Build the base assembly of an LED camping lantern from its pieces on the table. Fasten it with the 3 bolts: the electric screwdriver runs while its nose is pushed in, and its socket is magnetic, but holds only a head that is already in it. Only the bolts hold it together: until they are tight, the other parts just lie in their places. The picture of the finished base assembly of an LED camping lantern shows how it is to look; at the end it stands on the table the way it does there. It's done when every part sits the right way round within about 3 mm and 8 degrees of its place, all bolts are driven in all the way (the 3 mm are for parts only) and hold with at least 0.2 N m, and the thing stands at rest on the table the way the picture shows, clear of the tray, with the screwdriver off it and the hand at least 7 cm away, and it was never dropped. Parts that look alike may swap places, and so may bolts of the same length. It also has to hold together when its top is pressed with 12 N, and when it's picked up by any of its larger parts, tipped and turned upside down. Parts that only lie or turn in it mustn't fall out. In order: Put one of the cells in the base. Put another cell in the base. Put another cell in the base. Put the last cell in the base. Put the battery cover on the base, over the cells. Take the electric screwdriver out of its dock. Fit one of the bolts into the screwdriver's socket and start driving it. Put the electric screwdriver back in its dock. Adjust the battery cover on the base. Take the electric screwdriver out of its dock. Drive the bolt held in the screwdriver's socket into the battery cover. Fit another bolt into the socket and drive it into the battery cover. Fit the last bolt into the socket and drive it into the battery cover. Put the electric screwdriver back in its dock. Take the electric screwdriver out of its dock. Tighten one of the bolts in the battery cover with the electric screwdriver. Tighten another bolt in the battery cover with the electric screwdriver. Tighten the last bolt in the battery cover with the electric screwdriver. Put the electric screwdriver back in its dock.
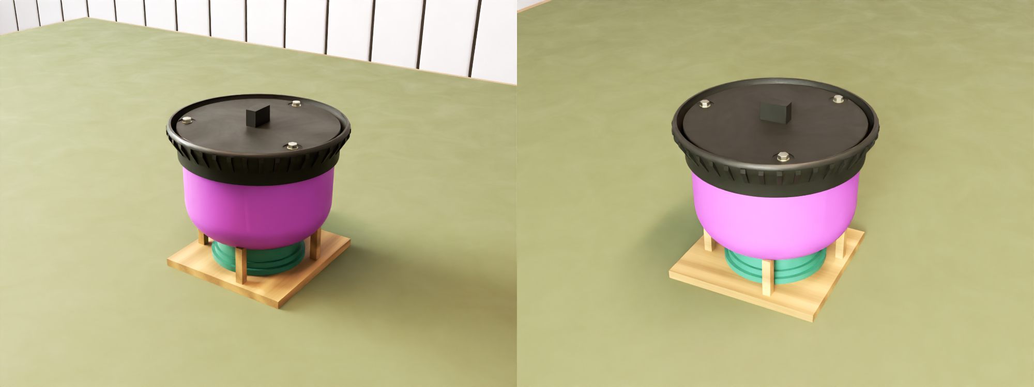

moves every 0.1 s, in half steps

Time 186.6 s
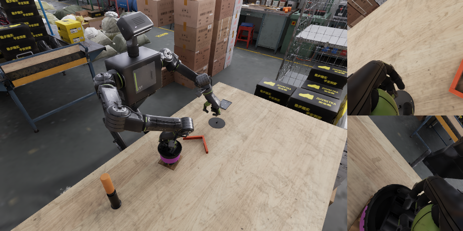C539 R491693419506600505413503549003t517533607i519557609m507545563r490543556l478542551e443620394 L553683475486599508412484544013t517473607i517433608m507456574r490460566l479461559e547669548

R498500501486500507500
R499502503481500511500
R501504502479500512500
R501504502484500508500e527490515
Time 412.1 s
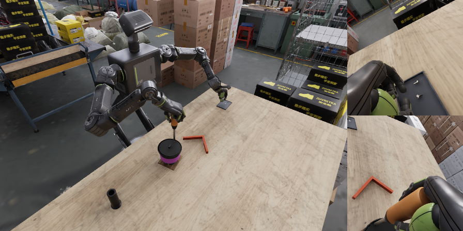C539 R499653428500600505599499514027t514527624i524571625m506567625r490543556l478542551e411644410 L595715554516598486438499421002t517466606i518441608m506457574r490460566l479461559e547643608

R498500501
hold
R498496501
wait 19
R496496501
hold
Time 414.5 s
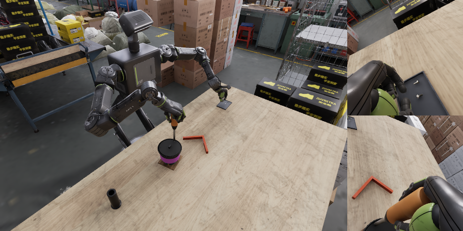C539 R499653428500600505599499514027t514527624i524571625m506567625r490543556l478542551e412645410 L595715554516598486438499421002t517466606i518441608m506457574r490460566l479461559e547643608

hold
R498494501
hold
R497492503
hold
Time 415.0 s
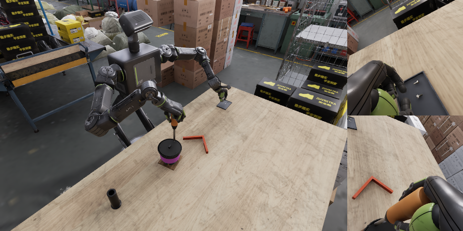C539 R499653428500600505599499514027t514527624i524571625m506567625r490543556l478542551e412644410 L595715554516598486438499421002t517466606i518441608m506457574r490460566l479461559e547643608

hold
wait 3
R496498501
R496500501
hold
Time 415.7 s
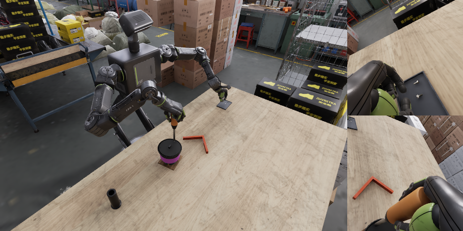C539 R499653429500600505599499514027t514527624i524571625m506567625r490543556l478542551e412644410 L595715554516598486438499421002t517466606i518441608m506457574r490460566l479461559e547643608

hold
R498498501
hold
R498496501
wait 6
Rt503520494
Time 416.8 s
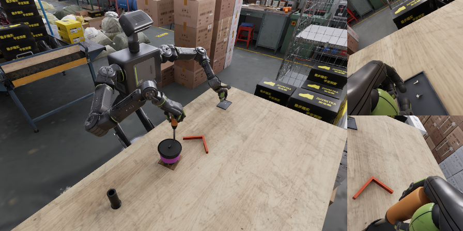C539 R499653429500600504599499514027t514527624i524571625m506567625r490543556l478542551e412645410 L595715554516598486438499421002t517466606i518441608m506457574r490460566l479461559e547643608

hold
hold
Rt502520494m500492498
Rt501520494
hold
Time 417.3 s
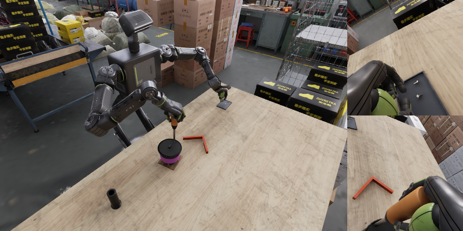C539 R499653429500600504599499514027t515527624i524571625m506567625r490543556l478542551e412645410 L595715554516598486438499421002t517466606i518441608m506457574r490460566l479461559e547643608

hold
R497496497
R496498495
R496498495
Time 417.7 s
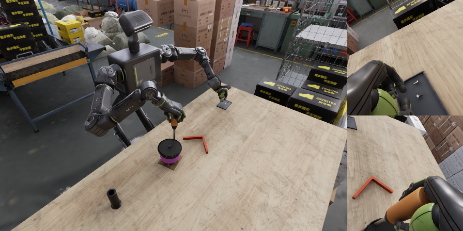C539 R499653428500600504599499514027t515527624i524571625m506567625r490543556l478542551e411645410 L595715554516598486438499421002t517466606i518441608m506457574r490460566l479461559e547643608

R498496501
R498496501
hold
hold
hold
Rm500492497
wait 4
Rt501520494
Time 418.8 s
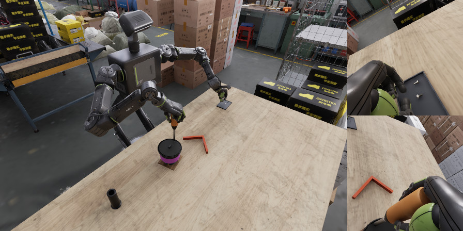C539 R499653428500600504599499514027t515527624i524571625m506567625r490543556l478542551e411645410 L595715554516598486438499421002t517466606i518441608m506457574r490460566l479461559e547643608

hold
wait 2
R497496499
R497496497
R497496497
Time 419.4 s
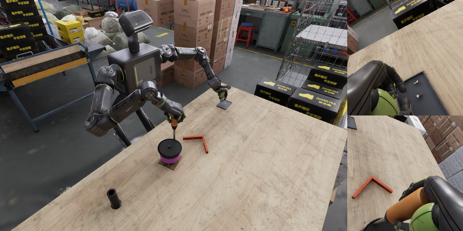C539 R499653428500600504599499514027t515527624i524571625m506567625r490543556l478542551e411645410 L595715554516598486438499421002t517466606i518441608m506457574r490460566l479461559e547643608

hold
hold
R498494501
R498492501
hold
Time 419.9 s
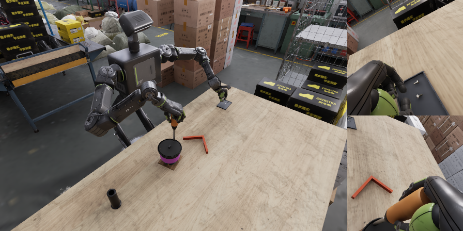C539 R499653428500600504599499514027t515527624i524571625m506567625r490543556l478542551e412644410 L595715554516598486438499421002t517466606i518441608m506457574r490460566l479461559e547643608

R498496501
R498498501
R498500501
hold
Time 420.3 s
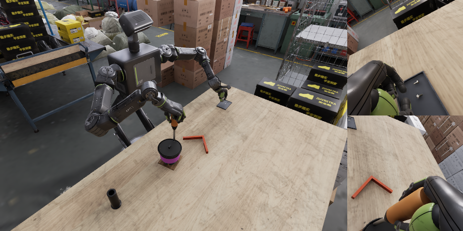C539 R499653428500600505599499514027t515527624i524571625m506567625r490543556l478542551e412644410 L595715554516598486438499421002t517466606i518441608m506457574r490460566l479461559e547643608

R497500499
R497500499
R498496501
hold
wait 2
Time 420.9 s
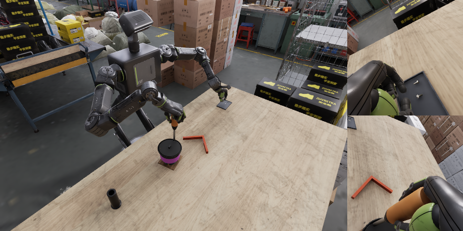C539 R499653428500600505599499514027t515527624i524571625m506567625r490543556l478542551e412645410 L595715554516598486438499421002t517466606i518441608m506457574r490460566l479461559e547643608

R496496500t501520494
hold
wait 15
R496500501
R497502503
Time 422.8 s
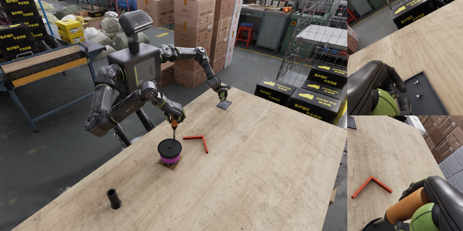C539 R499653427500600505599499514027t514527624i524571625m506567625r490543556l478542551e411645410 L595715554516598486438499421002t517466606i518441608m506457574r490460566l479461559e547643608

R497506503
R498510501
hold
R497508499
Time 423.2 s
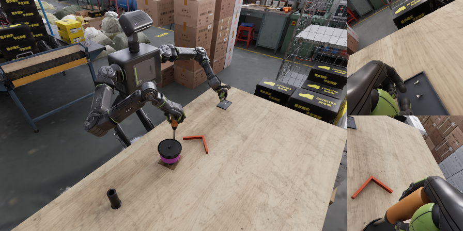C539 R499654428501600504599499514027t514527624i524571625m506567625r490543556l478542551e411645411 L595715554516598486438499421002t517466606i518441608m506457574r490460566l479461559e547643608

hold
hold
R496506501
hold
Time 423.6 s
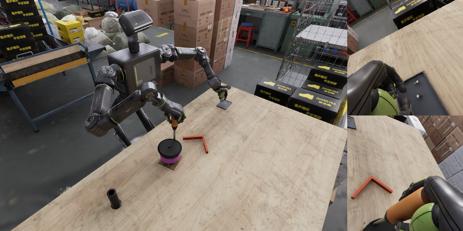C539 R499654428501600505599499514027t514527624i524571625m506567625r490543556l478542551e411645411 L595715554516598486438499421002t517466606i518441608m506457574r490460566l479461559e547643608

R494506500
Rt502520494
R496506500
hold
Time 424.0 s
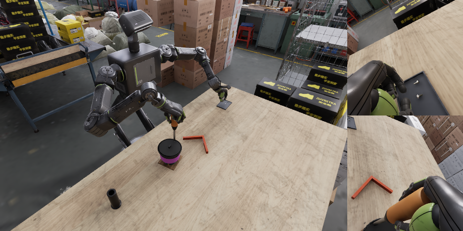C539 R499654428501600504599498514027t514527624i524571625m506567625r490543556l478542551e411645411 L595715554516598486438499421002t517466606i518441608m506457574r490460566l479461559e547643608

hold
hold
R496502500
R496498500
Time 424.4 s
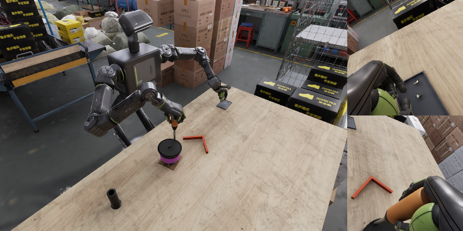C539 R499654428501600504599498514027t514527624i524571625m506567625r490543556l478542551e411645411 L595715554516598486438499421002t517466606i518441608m506457574r490460566l479461559e547643608

R496498501
R496498501
hold
hold
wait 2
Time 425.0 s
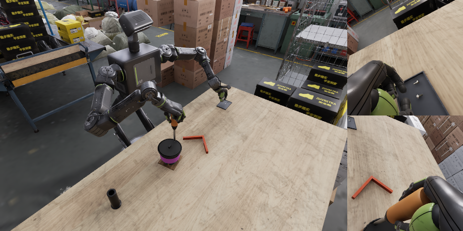C539 R499654428501600504599499514027t514527624i524571625m506567625r490543556l478542551e411645411 L595715554516598486438499421002t517466606i518441608m506457574r490460566l479461559e547643608

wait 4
Rt503520494
hold
hold
Rt502520494
hold
R496494500i499488497
